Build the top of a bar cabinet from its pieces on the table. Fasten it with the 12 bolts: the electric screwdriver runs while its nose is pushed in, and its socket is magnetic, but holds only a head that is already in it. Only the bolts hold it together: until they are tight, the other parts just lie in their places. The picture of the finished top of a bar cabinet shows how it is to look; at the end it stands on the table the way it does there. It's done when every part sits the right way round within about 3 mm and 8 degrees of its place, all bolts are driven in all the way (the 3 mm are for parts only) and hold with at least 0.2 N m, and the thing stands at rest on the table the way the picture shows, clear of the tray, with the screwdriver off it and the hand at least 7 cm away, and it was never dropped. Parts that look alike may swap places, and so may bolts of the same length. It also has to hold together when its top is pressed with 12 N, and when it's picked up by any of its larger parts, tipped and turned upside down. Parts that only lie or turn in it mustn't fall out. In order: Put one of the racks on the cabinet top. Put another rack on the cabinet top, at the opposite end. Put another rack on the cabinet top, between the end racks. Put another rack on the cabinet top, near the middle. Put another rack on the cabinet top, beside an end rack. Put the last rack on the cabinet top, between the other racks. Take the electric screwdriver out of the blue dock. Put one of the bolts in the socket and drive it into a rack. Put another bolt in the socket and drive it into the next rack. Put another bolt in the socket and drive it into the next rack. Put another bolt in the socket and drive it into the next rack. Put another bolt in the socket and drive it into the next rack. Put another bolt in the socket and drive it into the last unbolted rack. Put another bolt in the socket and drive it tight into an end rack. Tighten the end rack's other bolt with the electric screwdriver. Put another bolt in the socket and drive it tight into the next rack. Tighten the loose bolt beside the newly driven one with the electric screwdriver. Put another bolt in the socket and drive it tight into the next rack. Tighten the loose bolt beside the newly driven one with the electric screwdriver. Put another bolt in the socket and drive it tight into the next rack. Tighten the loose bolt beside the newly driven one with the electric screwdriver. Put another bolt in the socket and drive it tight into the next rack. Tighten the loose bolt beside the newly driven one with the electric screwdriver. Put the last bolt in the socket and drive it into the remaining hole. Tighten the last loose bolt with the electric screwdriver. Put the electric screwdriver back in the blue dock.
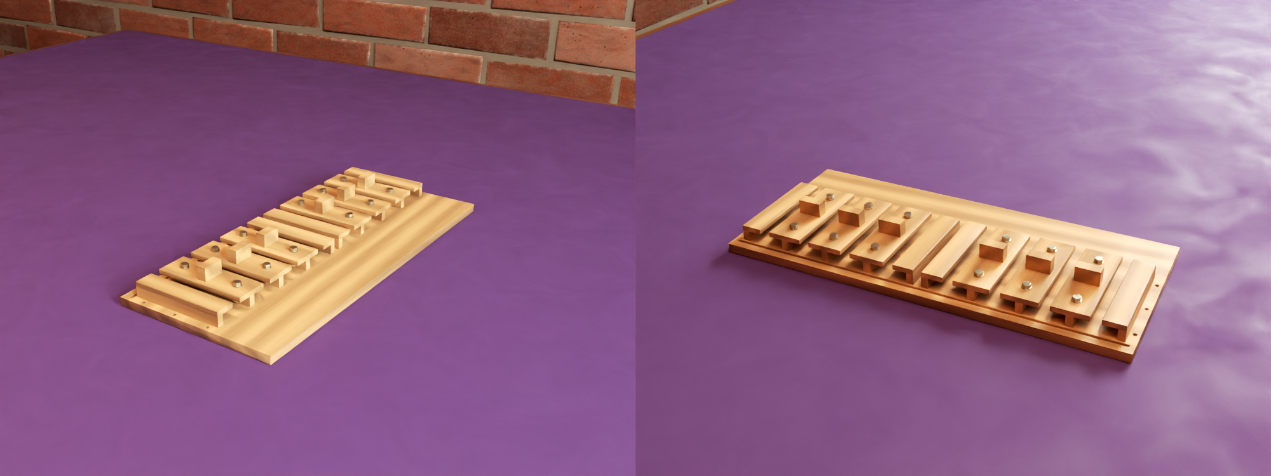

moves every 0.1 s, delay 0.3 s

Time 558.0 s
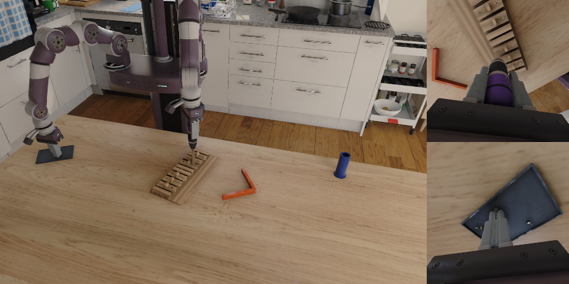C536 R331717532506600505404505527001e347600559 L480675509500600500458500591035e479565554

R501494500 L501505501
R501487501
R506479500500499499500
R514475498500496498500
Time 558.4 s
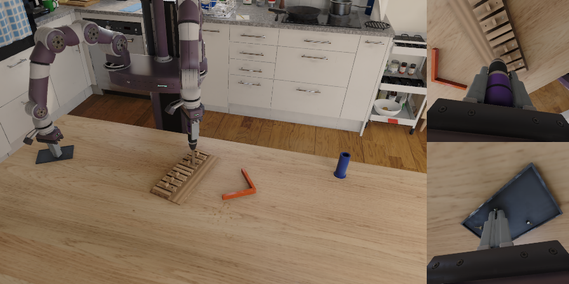C536 R331716532506600505404505527002e347599560 L480676509500600500458500591035e479565553

R528479493500492496500
R542488489500488494500
R551494487499485492500
R555496488498484492500
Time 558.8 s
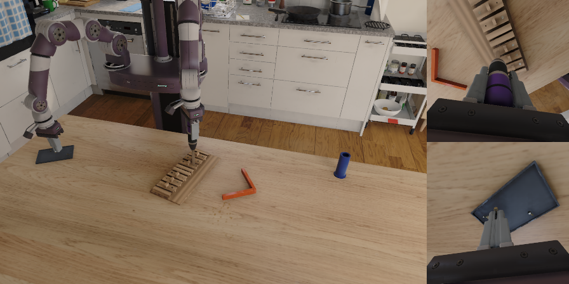C536 R337708531509600505403507521002e351592561 L480676509500600500458500591035e479565553

R556496489497483491500 L501504501
R555497490496483491500
R555498490496483490500
R555498490496484490500
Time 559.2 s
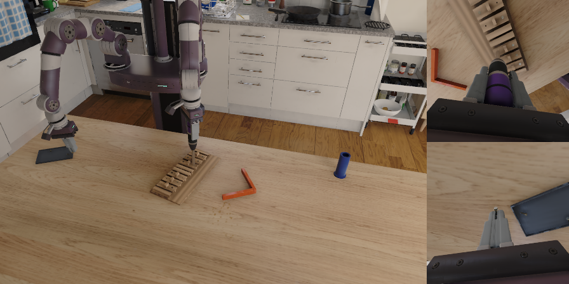C536 R359706525517598506402518498002e362590557 L480676509500600500458500591035e479566553

R555497489495484491500 L500504501
R555497488494484491500
R555497488494484491500
R555497488494484491500 L501504501
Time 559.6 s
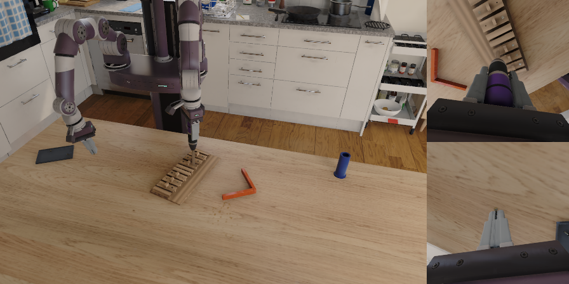C536 R382705521528596506408528474002e373591554 L480677509500600500458500591035e479566553

R556496489493484491500
R556496490493484490500
R555496490493485490500
R553497490492485491500
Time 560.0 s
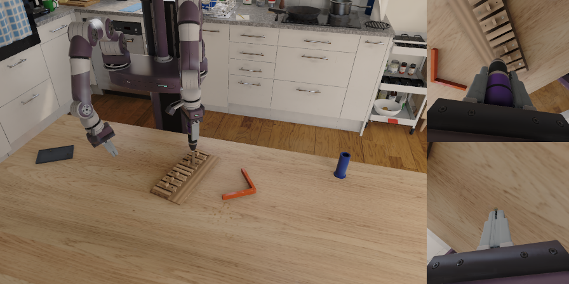C536 R405704516537593506420535451002e384593552 L480677509500600500458499591035e479566553

R553497490491485491500 L500504502
R554497489491485491500
R555498489491485490500
R554499489491486490500
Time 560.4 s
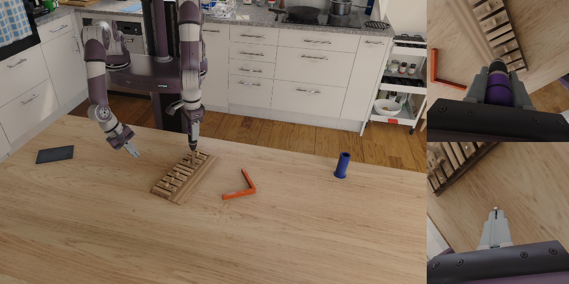C536 R428703512547588506438538431002e395597550 L480677509500600500458500591035e479566553

R551499490490487491500
R548500491491488492500
R539507493493492494500
R529514495495496496500
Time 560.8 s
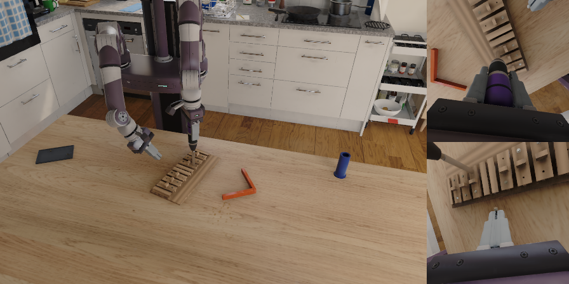C536 R451702507557582506459534415002e405605550 L480677509500600500458500591035e479566553

R518517498497498497500 L500504502
R510516500
R504513500
R500509500
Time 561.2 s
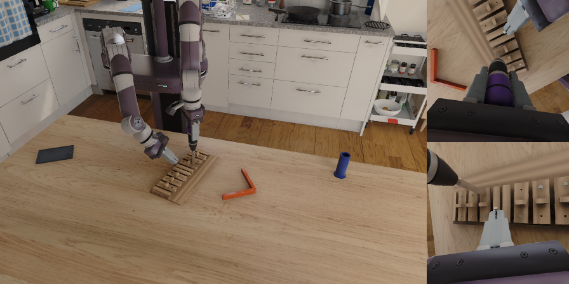C536 R464707505561579506469530410002e411614549 L481677509499600500458500591035e479566553

R498506500
R498504499
R498504499
L500503501
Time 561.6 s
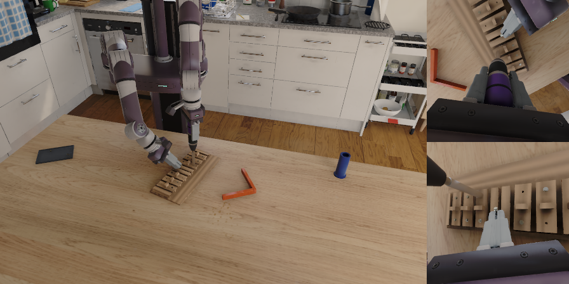C536 R465711505562579506470530410002e412619549 L481677509499600500458500591035e479566553

hold
hold
hold
hold
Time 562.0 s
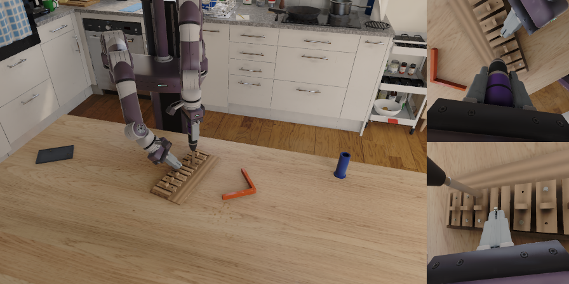C536 R465711505562578506470531410002e412619549 L480677509499600500457500590035e479566552

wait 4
L500501501
L500497501
L498491503500501499500
L494483507500503499500
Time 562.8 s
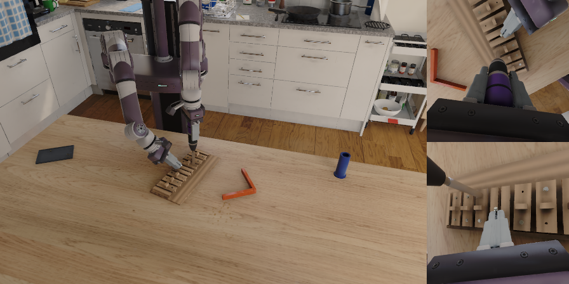C536 R465711505562578506470531410002e412619549 L480677509499600500458500591035e479566553

L489476511501504500500
L485479514501505500500
L483485515500506500500
L482490515500506500500
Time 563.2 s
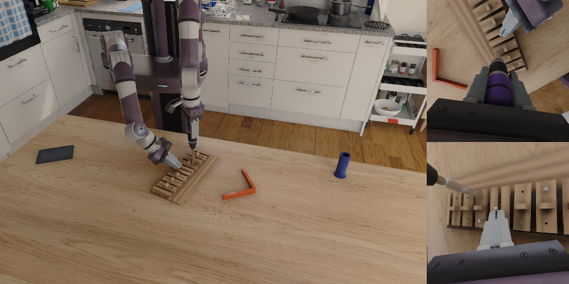C536 R465711505562578506470531410002e412619549 L479673511500600499460501592035e478562557

L484493513501505500500
L489497509501503500500
L493499506
L497499503500501501500
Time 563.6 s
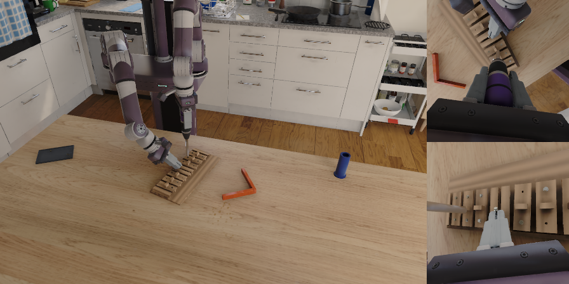C536 R465711505562578506470531410002e412619549 L472667517501600499467501595035e475558564

hold
R498504500
hold
hold
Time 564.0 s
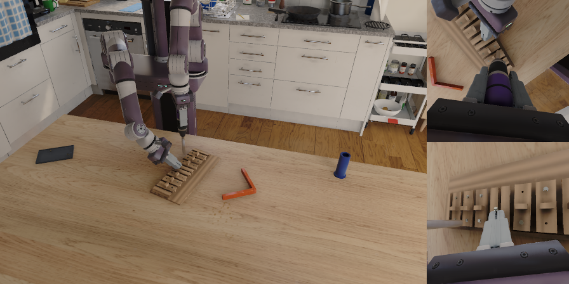C536 R465711505562578506470531410002e412619549 L470667519500600500470500595035e474558564

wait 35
L499500499
L498504498
L497508496
L497511494
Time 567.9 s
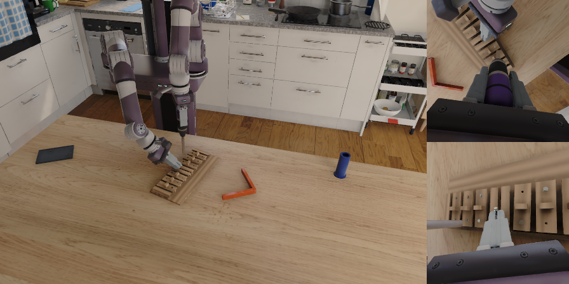C536 R465711505562578506470531410002e412619549 L470667518500600500470500595035e474558564

L498512494
L498510495
L499506497
L499503499
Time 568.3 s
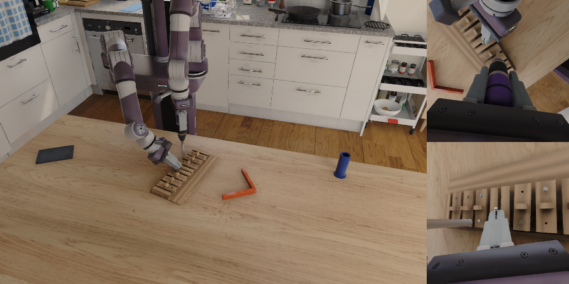C536 R465711505562578506470531410002e412619549 L469673516500600500470500595035e473561559

L499501500
L499500501
L500500501
hold
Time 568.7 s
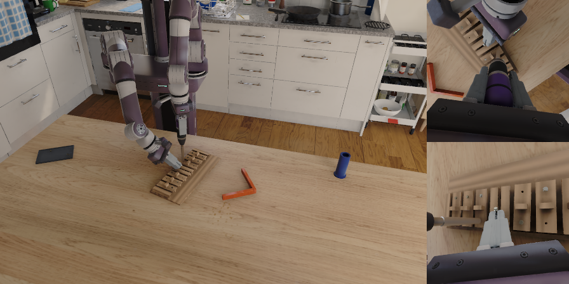C536 R465711505562578506470531410002e412619549 L469675515500600500470500595035e473563557

L500500502
L499499501
hold
L499499499
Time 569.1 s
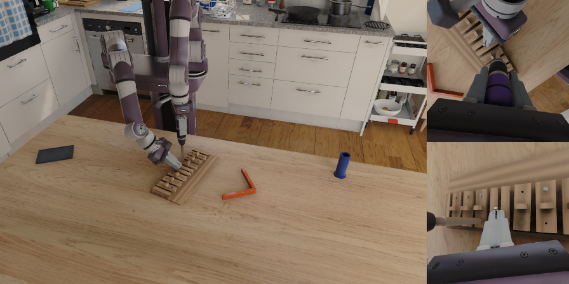C536 R465711505562578506470531410002e412619549 L469675515499600500470500595035e473563557

hold
R498504500 L500498499
hold
L500498500
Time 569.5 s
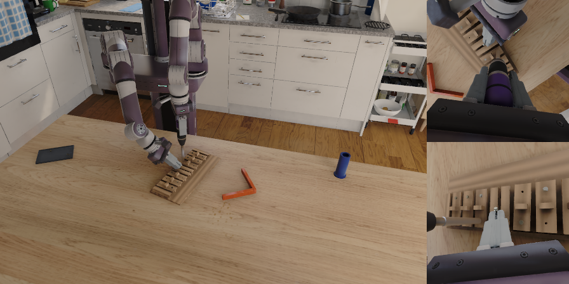C536 R465711505562578506470531410002e412619549 L469675515500600500470500595035e473563557

hold
L499499501
hold
hold
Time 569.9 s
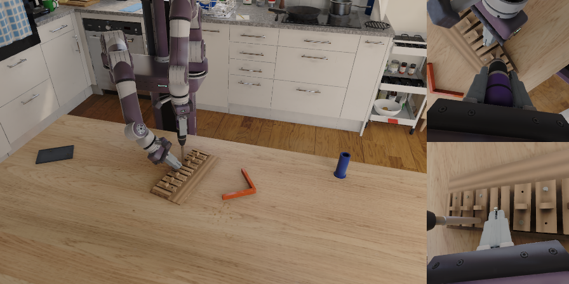C536 R465711505562578506470531410002e412619549 L470675515500600500470500595035e473563557

L499501500
L499504500
L499505500
L499505500
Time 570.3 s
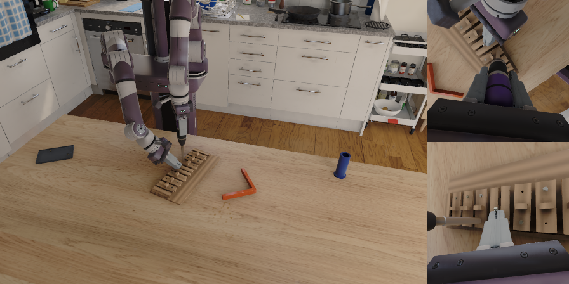C536 R465711505562578506470531410002e412619549 L469676515500600500470500595035e473563557

hold
hold
hold
L500503500
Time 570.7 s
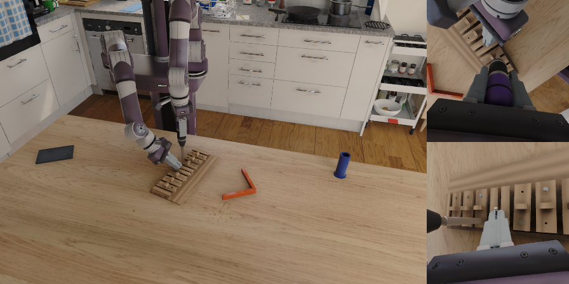C536 R465711505562578506470530410002e412619549 L469677515500600501470499595035e473564556

hold
hold
L499503501
hold
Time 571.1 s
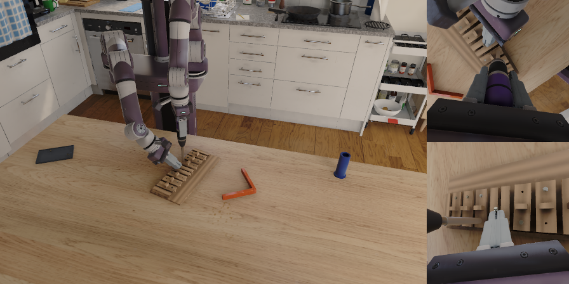C536 R465711505562578506470530410002e412619549 L469677515500600501470499595035e473564556

L499504500
hold
hold
hold
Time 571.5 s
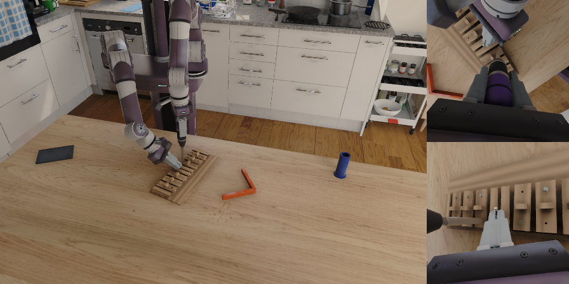C536 R465711505562578506470530410002e412619549 L469677515500600500470500595035e473564556

hold
hold
hold
hold
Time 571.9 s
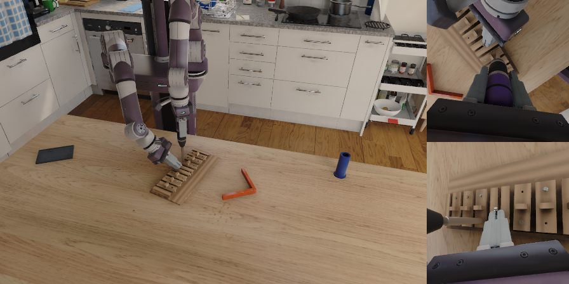C536 R465711505562578506470530410002e412619549 L469677515500600501470499595035e473564555

L500503500499500500500
hold
hold
hold
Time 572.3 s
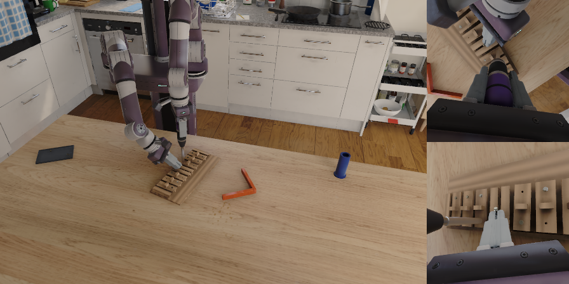C536 R465711505562578506470530410002e412619549 L469677515500600500470500595035e473564555

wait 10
L499501500
L499496500
L498490500
L496485500499501502500
L493479501499501505500
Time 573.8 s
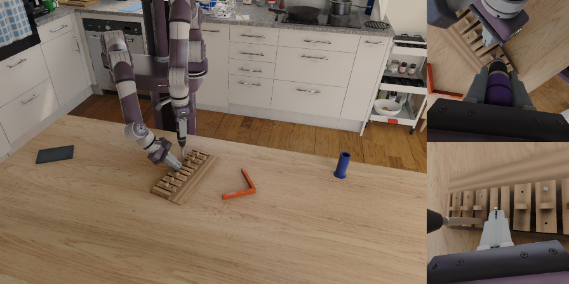C536 R465711505562578506470531410002e412619549 L469676515500600500470500595035e473564556

L490481503499501507500
R498503500 L490486502499502506500
R499501500 L494492501500501504500
R497496500
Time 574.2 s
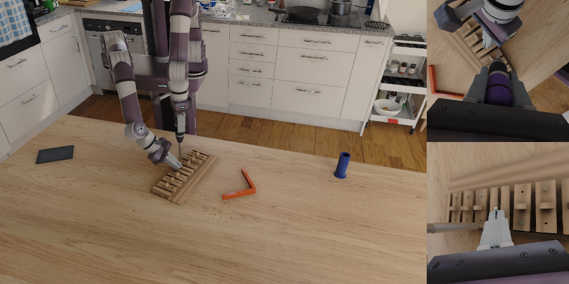C536 R465711505562578506470531410002e412619549 L467670515494600499471499596035e474560561

R491487501499500501500 L499498501500500501500
R483481502498498501500 L498497502499501501500
R475480505498497501500 L497497503499501502500
R468483506497495502500 L496497503
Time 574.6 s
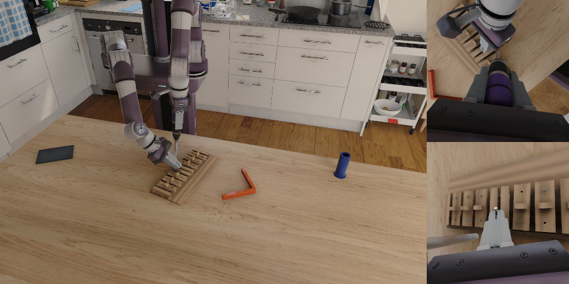C536 R464709504561579505469530410002e411616549 L465669515490600499472498596035e474559562

R460487507496494502500 L496497502500500502500
R454492508495492502500 L495497501500501503500
R450497509494491503500 L494497501499501503500
R448500509494490504500 L494496502499501503500
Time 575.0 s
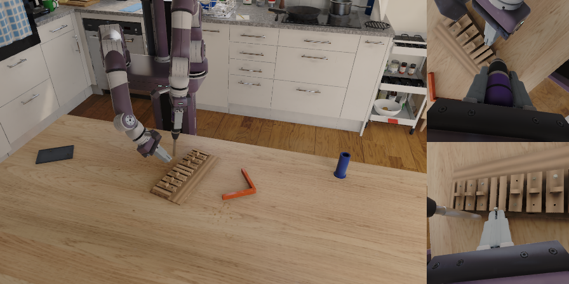C536 R451702506559580504474524407002e404606550 L464668515488599498473498596035e475559563

R448501509494489504500 L494496503499501504500
R448501509494489503500 L494496503499501504500
R448500509493489503500 L493497502499501505500
R449500510493489504500 L492497502499501505500
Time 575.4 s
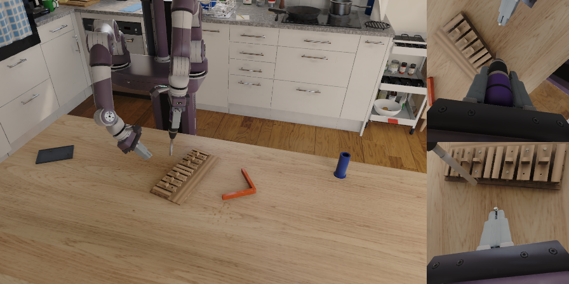C536 R430702509555583505487515402002e393600550 L462667516482598498474498597035e475559563

R450500510494490504500 L492497503499501506500
R455500509495491503500 L492497503499501506500
R463500508496492503500 L491497503499502506500
R472501507497494502500 L490497503499502507500
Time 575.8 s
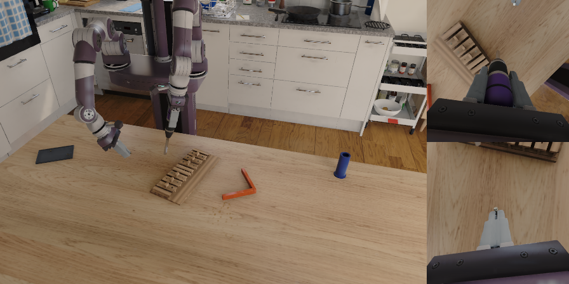C536 R409702512551586504501504400002e381597552 L459667516475597497476497597035e475559564

R481501505498496502500 L489497503499502508500
R488500503 L489497503498502508500
L488498504498502508500
R498500502500499500500 L487498503498502508500
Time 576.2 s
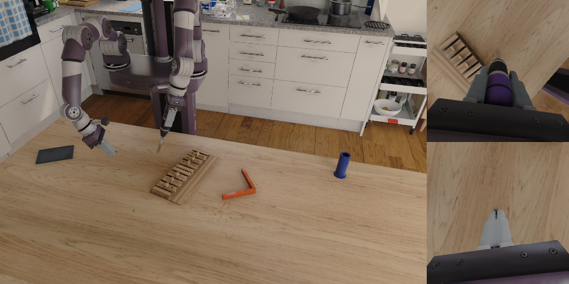C536 R396702515549587505510500400002e374596553 L454666517465594496479496598035e476559564

L487498502498502509500
L486498502498502509500
L485499503498502510500
L484500504497502510500
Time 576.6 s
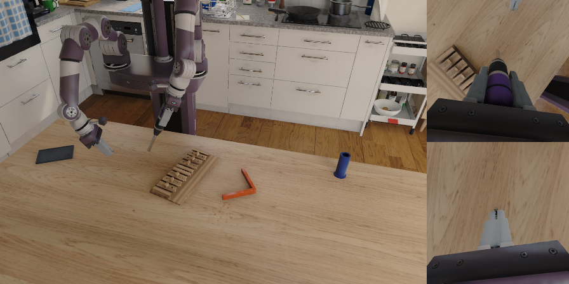C536 R395702515548588505511500401002e374596553 L449666518455589495482497598035e477561564

L483500504497502510500
L482501504498502510500
L482502503498502510500
L483504503498502509500
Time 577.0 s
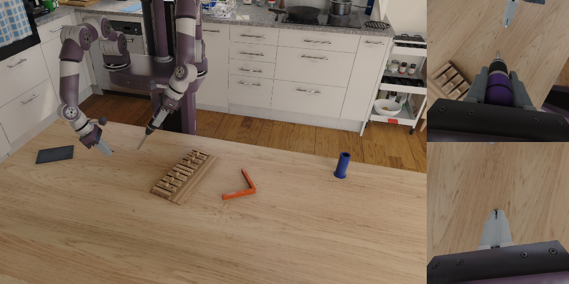C536 R395702515548588505511500401002e374596553 L442667518443582493486498599035e477563563

L483505502498501507500
L485506502498501506500
R500499501 L487507502
L490506502499500503500
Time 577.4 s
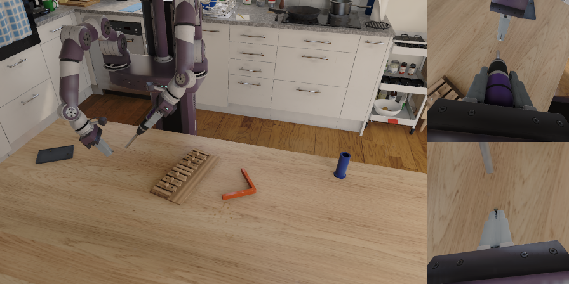C536 R395702515548588505511500401002e374596553 L435669519433574492488499599035e476568560

L492504501
L495502501
L498500501
hold
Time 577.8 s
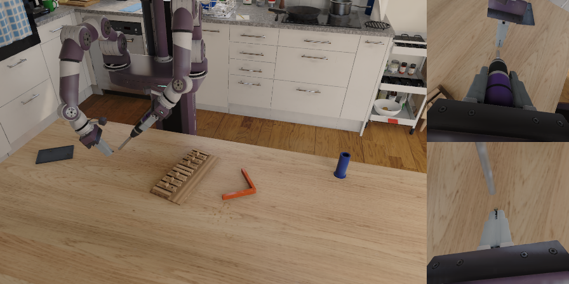C536 R395702515548588505511500401002e374596553 L430672519430571492488500599035e474571558

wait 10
R501499501
R506498501
R511498502
R510497502
R506496502
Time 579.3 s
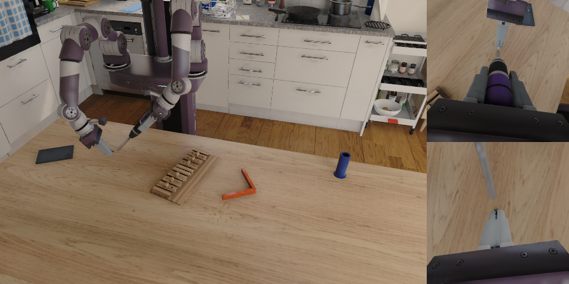C536 R395702515548588505511500401002e374596553 L429673519430571492489500599035e473571557

R503496502
R502497502
R503498502 L500499501
R503499502
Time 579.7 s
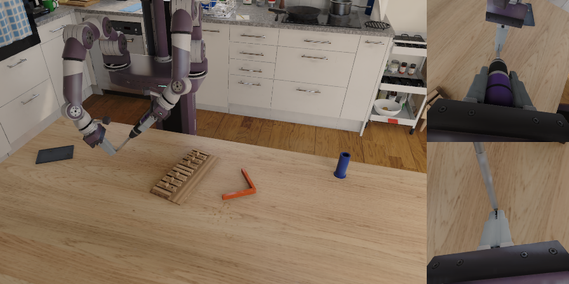C536 R399701515548588505511500401002e376595554 L429673519430571492489500599035e473571557

R502499503
R500497503
R498496502
R498496501
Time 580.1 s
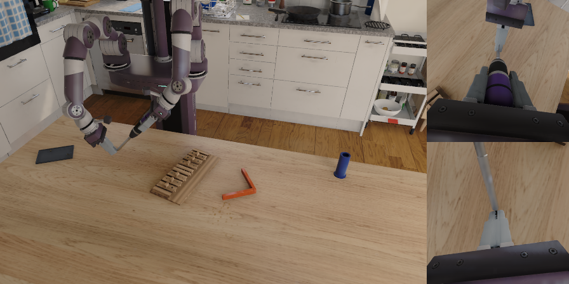C536 R399701516547588505511500401002e377595554 L430673519430571492489500599035e474571557

R500497499
R501498498
R502499499
R502500501
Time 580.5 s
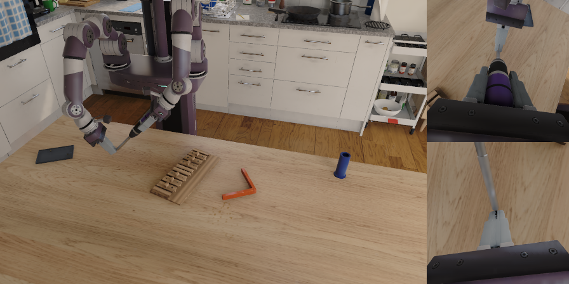C536 R399701516548588505511500401002e376594554 L429672519429570493489500599035e474571557

R502500502
R501499503
R500497503
R499496503
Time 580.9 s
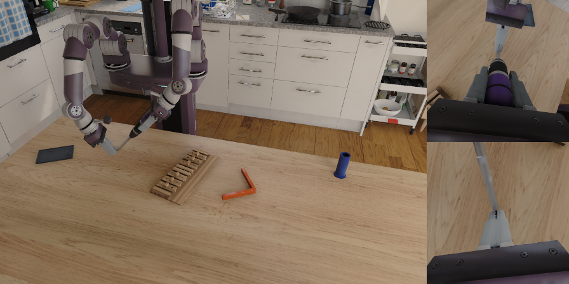C536 R399701515548588505511500401002e377595554 L430673519430571492488500599035e474571558

R499497502
R500497500 L499499500499501500500
L499499500494506499500
R502498501 L499500501488511498500
